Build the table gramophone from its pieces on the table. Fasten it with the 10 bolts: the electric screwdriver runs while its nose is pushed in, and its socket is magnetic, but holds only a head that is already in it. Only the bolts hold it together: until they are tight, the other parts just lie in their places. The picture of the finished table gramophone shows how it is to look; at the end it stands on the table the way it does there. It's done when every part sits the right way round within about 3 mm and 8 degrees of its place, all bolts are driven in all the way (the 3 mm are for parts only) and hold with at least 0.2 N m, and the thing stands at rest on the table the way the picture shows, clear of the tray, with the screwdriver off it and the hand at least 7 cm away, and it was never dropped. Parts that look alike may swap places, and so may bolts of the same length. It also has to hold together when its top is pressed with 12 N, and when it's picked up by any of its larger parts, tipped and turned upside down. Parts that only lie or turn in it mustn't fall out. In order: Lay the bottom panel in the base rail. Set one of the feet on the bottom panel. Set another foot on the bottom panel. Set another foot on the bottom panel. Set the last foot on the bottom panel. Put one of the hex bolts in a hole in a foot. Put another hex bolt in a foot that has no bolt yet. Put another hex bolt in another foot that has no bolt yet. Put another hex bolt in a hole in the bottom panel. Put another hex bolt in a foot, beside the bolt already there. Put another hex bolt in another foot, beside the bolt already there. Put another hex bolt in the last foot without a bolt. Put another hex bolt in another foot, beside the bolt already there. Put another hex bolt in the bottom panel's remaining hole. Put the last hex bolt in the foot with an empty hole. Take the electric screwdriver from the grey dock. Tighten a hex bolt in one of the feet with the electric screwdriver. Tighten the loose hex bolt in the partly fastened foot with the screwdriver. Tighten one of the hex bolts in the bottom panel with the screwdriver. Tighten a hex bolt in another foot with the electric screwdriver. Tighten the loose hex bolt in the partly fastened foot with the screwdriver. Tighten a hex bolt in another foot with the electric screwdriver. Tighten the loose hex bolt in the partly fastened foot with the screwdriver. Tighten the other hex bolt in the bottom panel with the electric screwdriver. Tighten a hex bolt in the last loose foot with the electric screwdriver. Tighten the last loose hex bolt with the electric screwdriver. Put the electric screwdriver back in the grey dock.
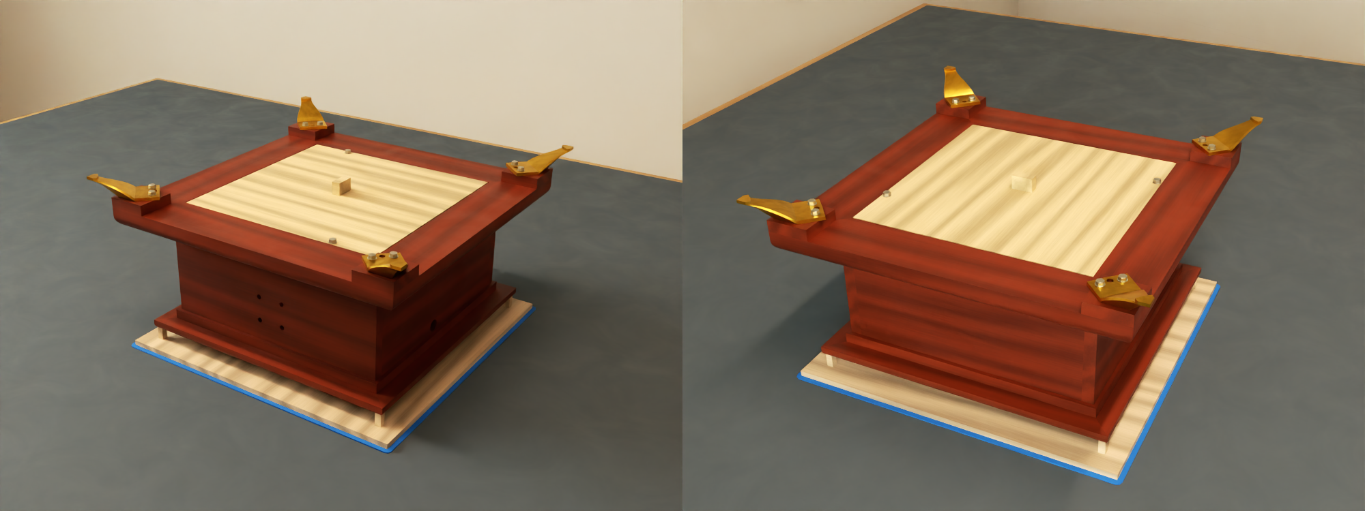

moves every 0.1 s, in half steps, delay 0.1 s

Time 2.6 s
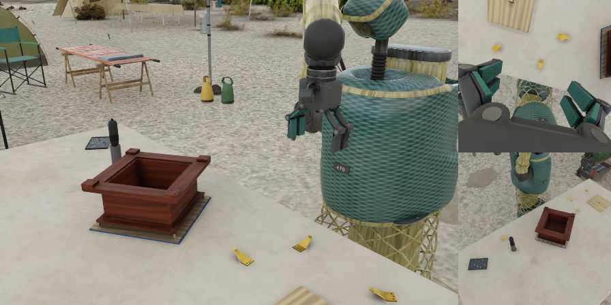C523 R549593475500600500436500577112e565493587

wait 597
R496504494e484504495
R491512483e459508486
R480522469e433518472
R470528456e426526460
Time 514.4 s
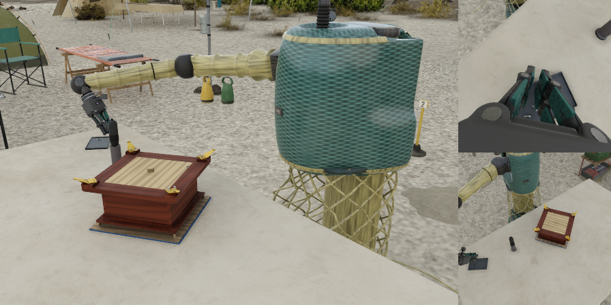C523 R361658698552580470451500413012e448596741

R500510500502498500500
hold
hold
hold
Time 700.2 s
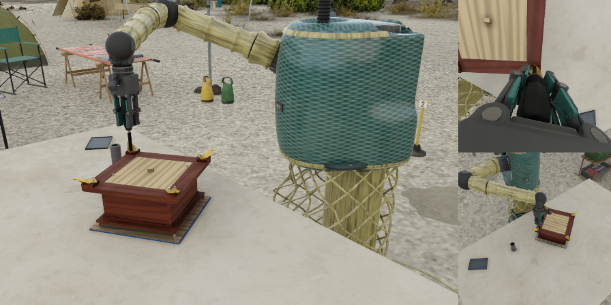C523 R418607571500600499413500550029e436533689

hold
hold
hold
hold
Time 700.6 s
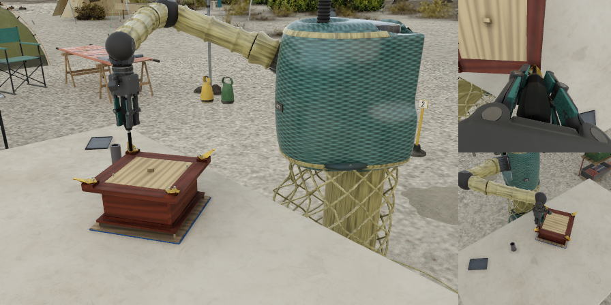C523 R418607571500600499413500550029e436533689

hold
hold
hold
hold
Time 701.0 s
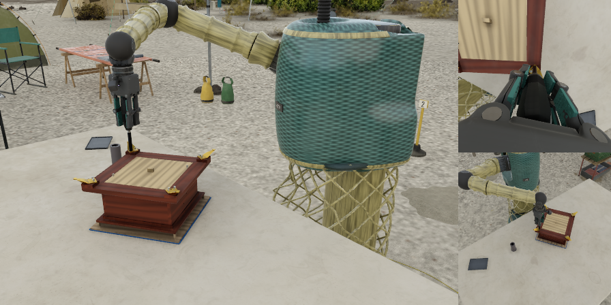C523 R418607571500600499413500550029e436533689

hold
hold
hold
hold
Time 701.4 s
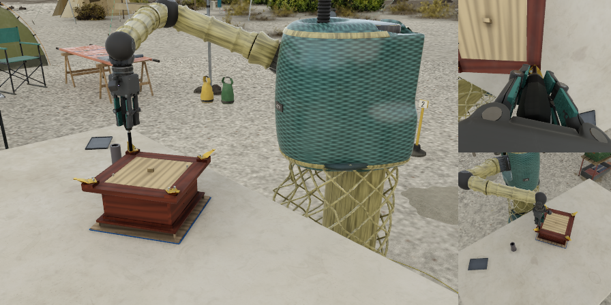C523 R418607571500600499413500550029e436533689

hold
hold
hold
hold
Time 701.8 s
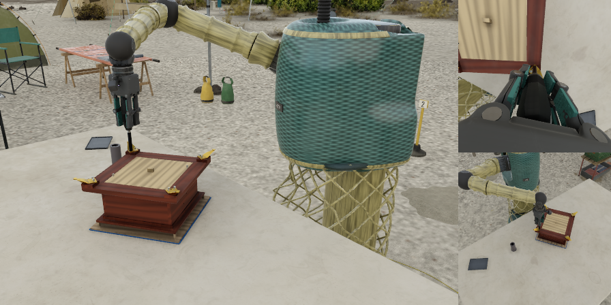C523 R418607571500600499413500550029e436533689

hold
hold
hold
hold
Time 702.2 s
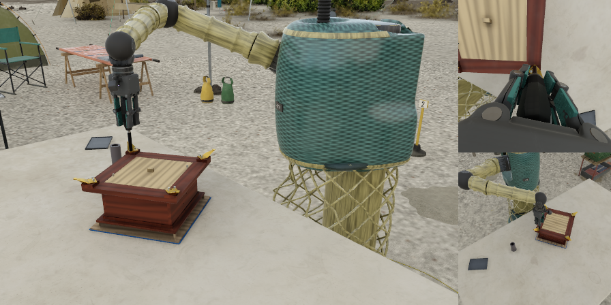C523 R418607571500600499413500550029e436533689

hold
hold
hold
hold
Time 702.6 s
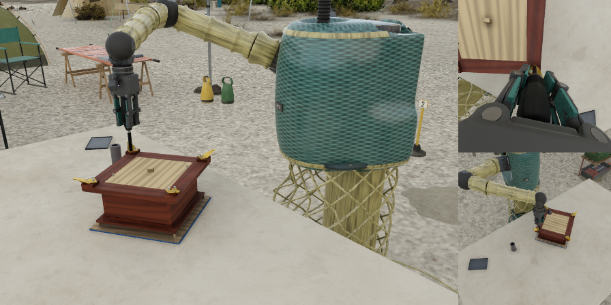C523 R418607571500600499413500550029e436533689

hold
hold
hold
hold
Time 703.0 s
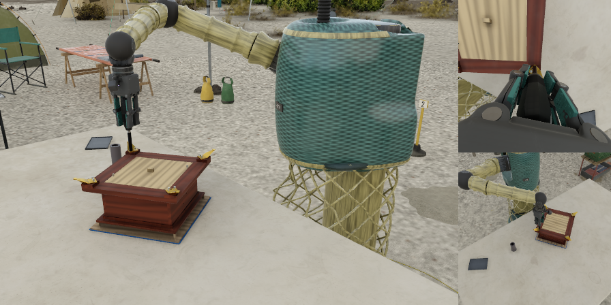C523 R418607571500600499413500550029e436533689

hold
hold
hold
hold
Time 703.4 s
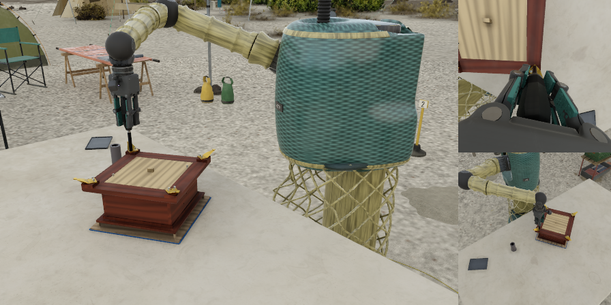C523 R418607571500600499413500550029e436533689

hold
hold
hold
hold
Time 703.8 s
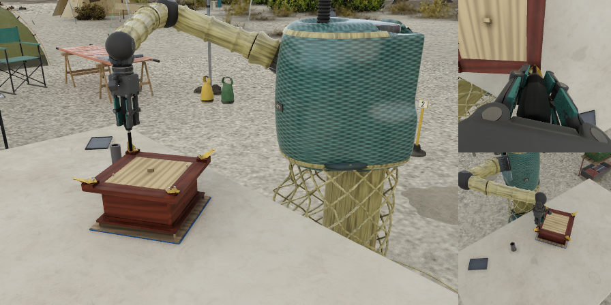C523 R418607571500600499413500550029e436533689

hold
hold
R500504500
R500496500e500504502
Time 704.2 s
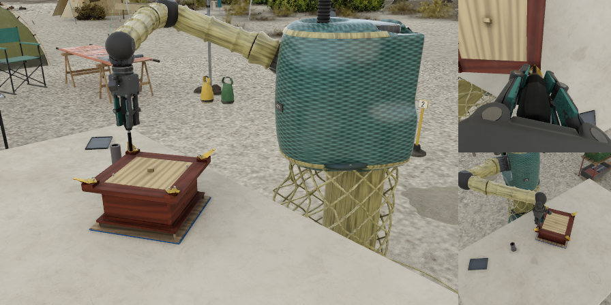C523 R418607571500600499413500550029e436533689

R502488500
R502484500
R500480500
R502480498
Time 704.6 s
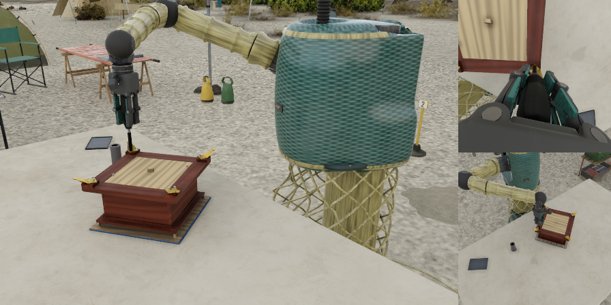C523 R417606571500600499413501550029e437533689

R506490500
R510496507
R513500511
R515500511e499504512
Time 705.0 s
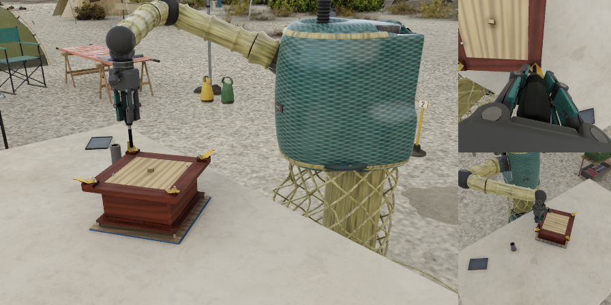C523 R419603571500600499413501550029e438531690

hold
R504504502
R502504500
R500504500
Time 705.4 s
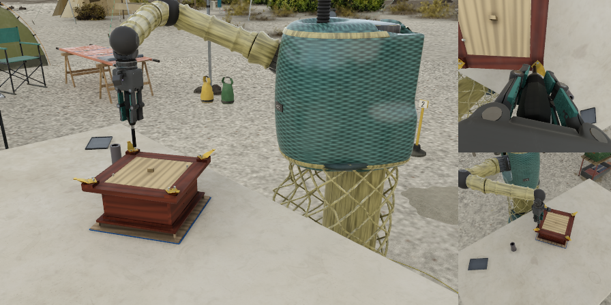C523 R421604573500600499413501550029e437532692

hold
R502500498
R504500498
hold
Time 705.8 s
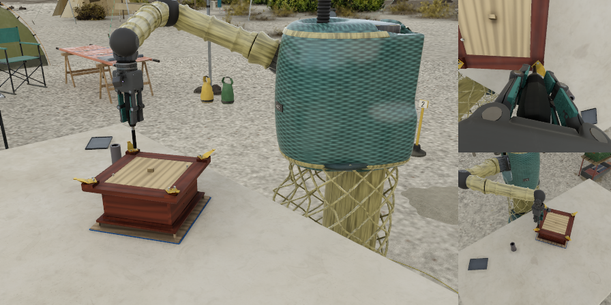C523 R421605573500600499413501550029e437532692

hold
R502500498
R500502498
R500504500
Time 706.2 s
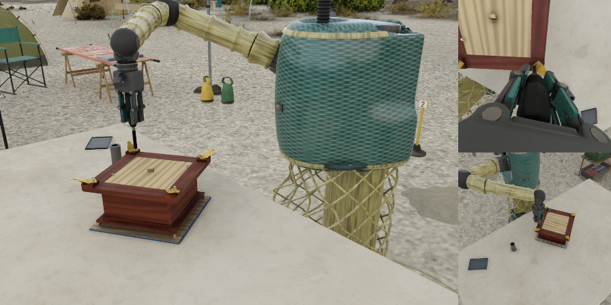C523 R421605573500600499413501550029e437532691

R500508500
R500512500
R500512498
R500512498
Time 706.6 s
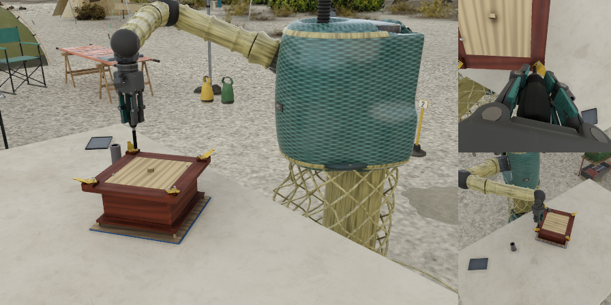C523 R421606573500600499413501550029e437532691

hold
hold
hold
hold
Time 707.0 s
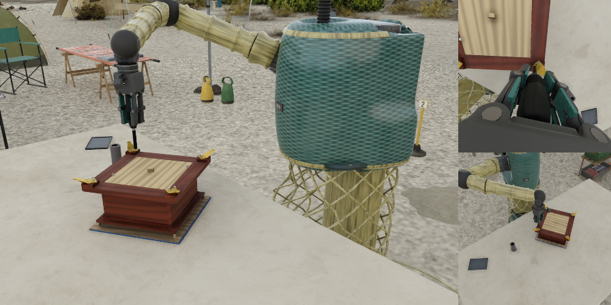C523 R421606573500600499413500550029e437532691

hold
hold
hold
hold
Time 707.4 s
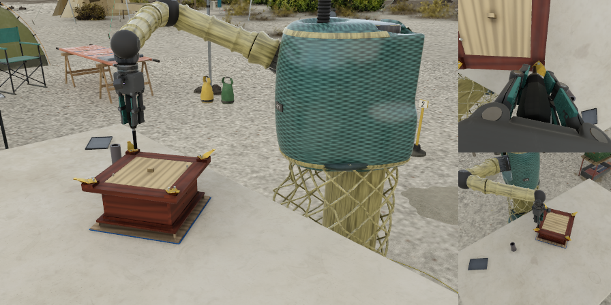C523 R421606573500600499413500550029e437532691

R500510500
hold
hold
hold
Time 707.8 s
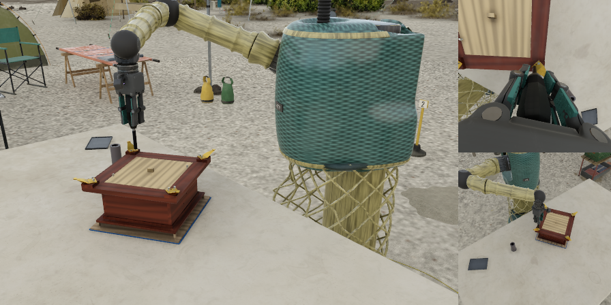C523 R421607573500600499413500550029e437532691

hold
R500510498
hold
hold
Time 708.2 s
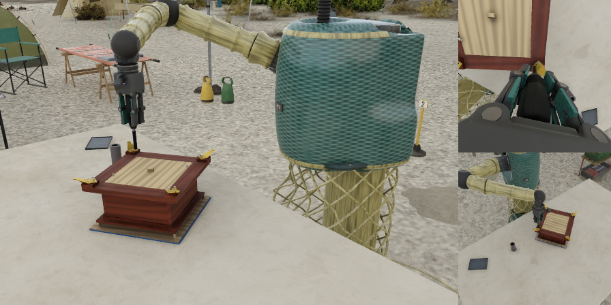C523 R421607573500600499413500550029e437532691

hold
hold
hold
hold
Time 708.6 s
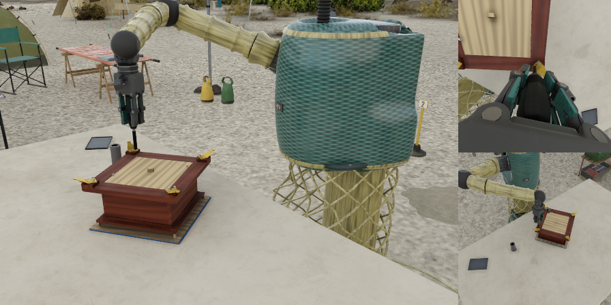C523 R421607573500600499413500550029e437532691

hold
hold
R500510500
hold
